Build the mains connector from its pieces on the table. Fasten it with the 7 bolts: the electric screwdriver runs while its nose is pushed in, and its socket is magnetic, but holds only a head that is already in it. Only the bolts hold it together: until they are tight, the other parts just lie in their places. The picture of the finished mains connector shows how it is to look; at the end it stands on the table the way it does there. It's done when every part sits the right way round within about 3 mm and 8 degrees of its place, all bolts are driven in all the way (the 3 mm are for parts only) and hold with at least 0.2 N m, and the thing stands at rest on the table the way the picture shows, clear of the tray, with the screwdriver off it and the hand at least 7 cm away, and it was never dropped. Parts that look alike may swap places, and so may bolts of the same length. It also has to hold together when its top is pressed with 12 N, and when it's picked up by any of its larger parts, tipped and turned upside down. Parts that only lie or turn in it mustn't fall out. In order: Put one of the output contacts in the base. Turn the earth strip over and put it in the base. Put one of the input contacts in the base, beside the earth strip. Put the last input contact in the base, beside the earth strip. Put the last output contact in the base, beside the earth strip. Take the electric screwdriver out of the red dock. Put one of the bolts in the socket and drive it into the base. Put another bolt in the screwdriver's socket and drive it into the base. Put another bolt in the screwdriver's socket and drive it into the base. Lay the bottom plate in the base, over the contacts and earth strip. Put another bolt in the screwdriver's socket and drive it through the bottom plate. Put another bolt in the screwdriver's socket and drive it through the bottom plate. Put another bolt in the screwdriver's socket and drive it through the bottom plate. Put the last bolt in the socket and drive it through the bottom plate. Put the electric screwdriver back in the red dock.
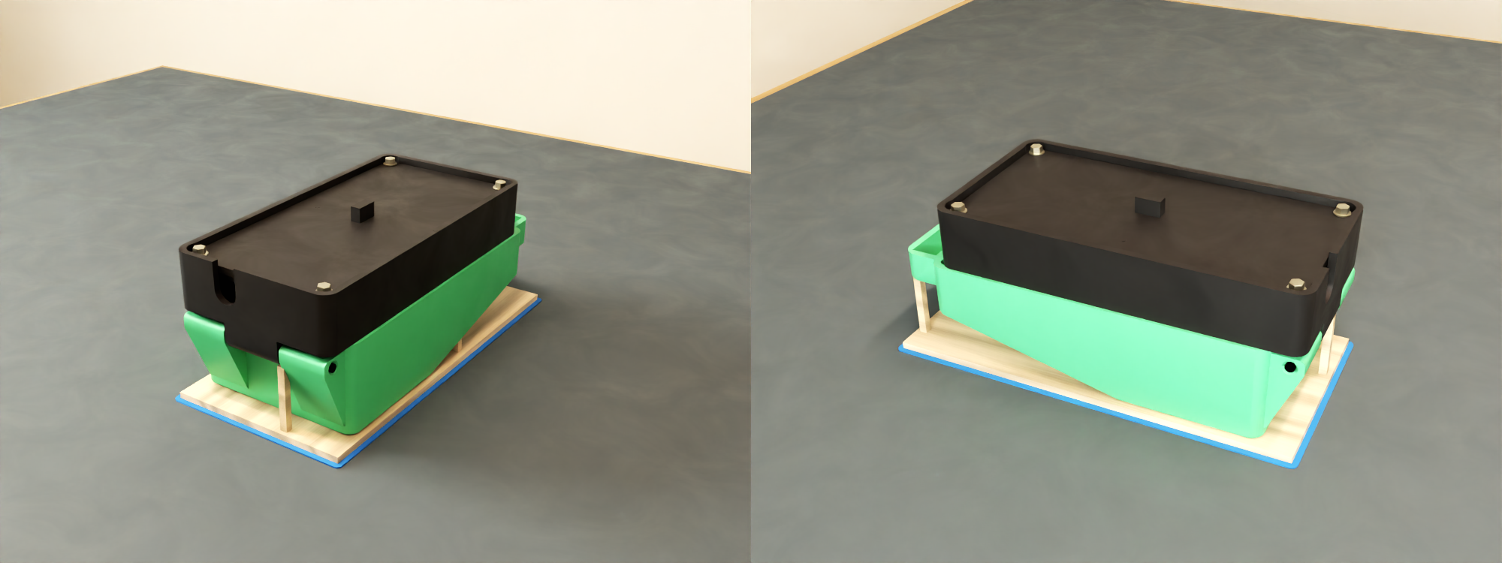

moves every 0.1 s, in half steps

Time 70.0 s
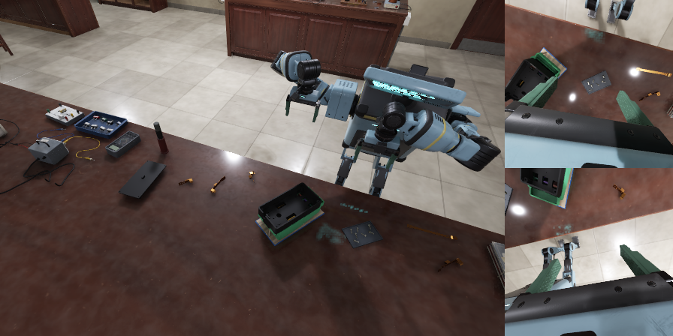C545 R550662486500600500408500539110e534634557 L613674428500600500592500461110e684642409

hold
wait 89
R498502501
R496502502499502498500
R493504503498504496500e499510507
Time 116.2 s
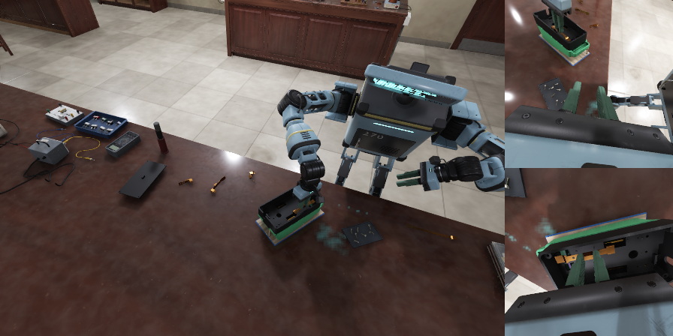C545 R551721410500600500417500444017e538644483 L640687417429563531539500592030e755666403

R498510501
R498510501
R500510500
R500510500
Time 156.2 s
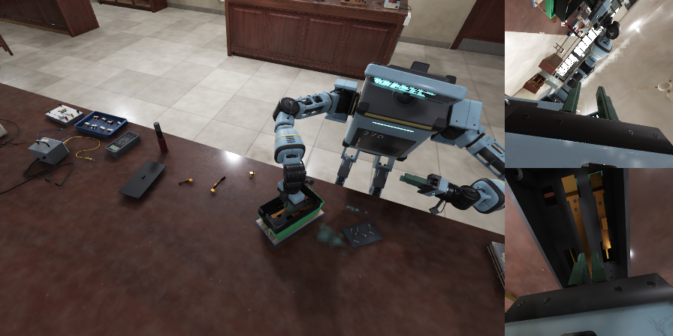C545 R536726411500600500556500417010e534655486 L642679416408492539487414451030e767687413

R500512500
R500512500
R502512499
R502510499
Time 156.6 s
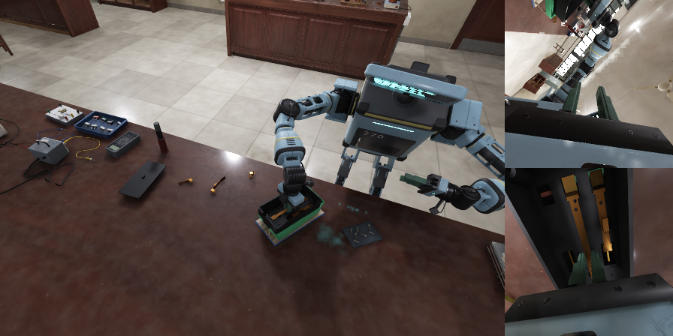C545 R536729411500600501556501417010e534656485 L642679416408492539487414451030e767687413

R500510500
R500508500
hold
hold
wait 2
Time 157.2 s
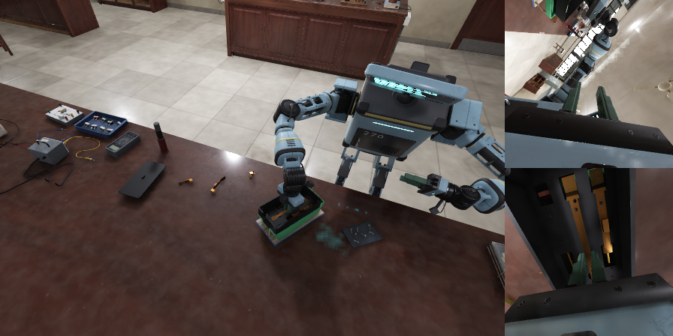C545 R536730411500600500556500417010e534657485 L642679416408492539487414451030e767687413

R501504502500498500508
hold
R502502499
hold
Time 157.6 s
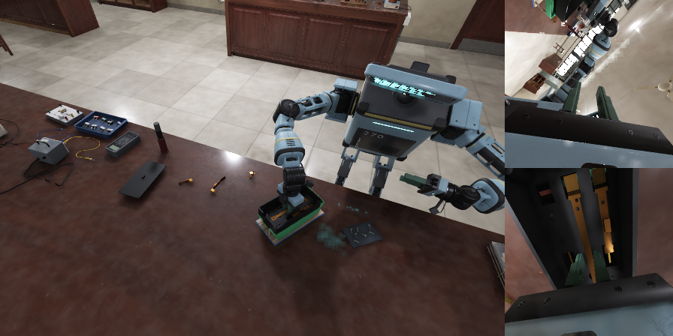C545 R536730411500600500557500418018e534657486 L642679416408492539487414451030e767687413

hold
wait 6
R502498499
R502492499
R500484500
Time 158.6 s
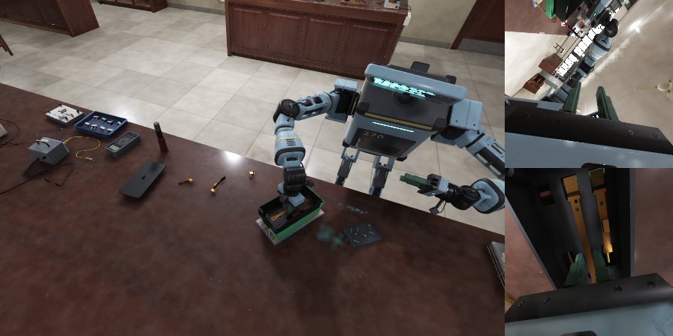C545 R536729411500600500557500418018e534656486 L642679415408492539487414451030e767687413

R500484500500502500496
R500490500
R500494500500500500496
R500498500500500500496
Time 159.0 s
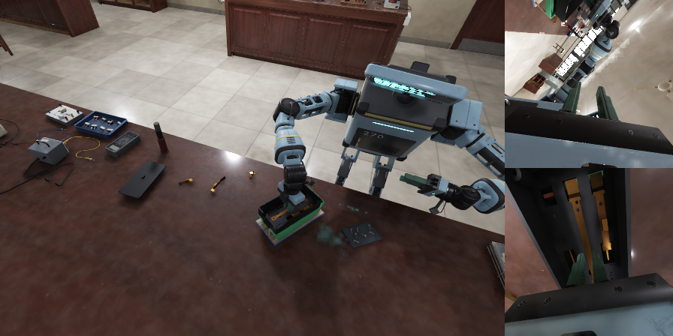C545 R536727411500600500556500417010e534655486 L642679416408492539487414451030e767687413

hold
R500504500500500500497
R500506500
R500510500500500500497
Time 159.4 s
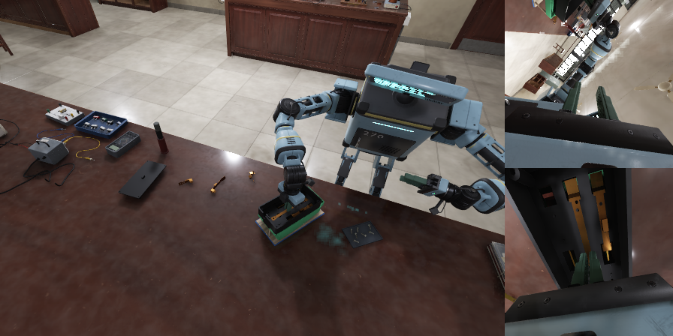C545 R536728411500600500556500417000e534656486 L642679416408492539487414451030e767687413

R499512498
R499512498
R500508500
R501506502
hold
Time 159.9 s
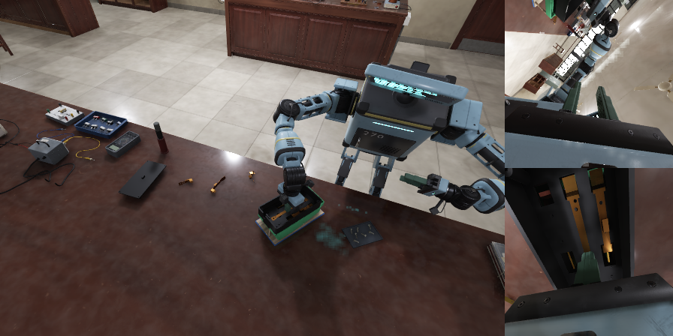C545 R536729411500600500556500417000e534657486 L642679416408492539487414451030e767687413

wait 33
R499506503
hold
hold
R501506502
R499508503
R498508505
R499508503
hold
R501508502
hold
R498508501
hold
hold
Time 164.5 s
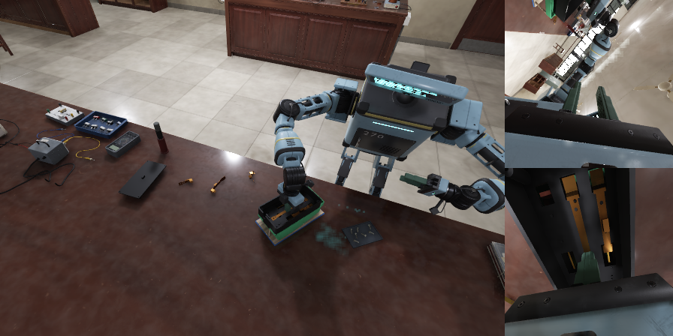C545 R536729411500600500556500417000e534657486 L642679416408492539487414451030e767687413

R498506501
R499506503
hold
R499506503
hold
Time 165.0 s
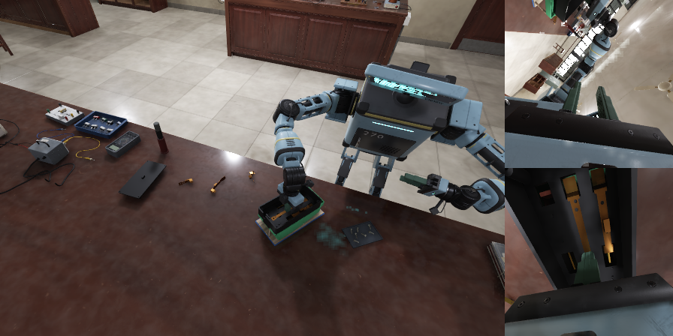C545 R536730411500600500556500417000e534657486 L642679416408492539487414451030e767687413

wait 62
R500500500
R500494500
R500478500
R500456500500500500540
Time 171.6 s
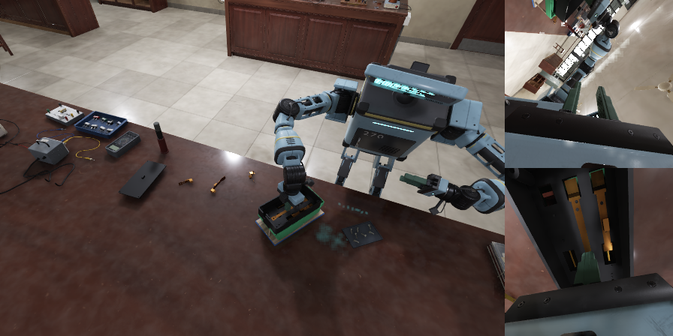C545 R536727411500600500556500417000e533656486 L642679416408492539487414451030e767687413

R499440503
R498434505
R490446522500502500500
R477468544500504500500e481480547
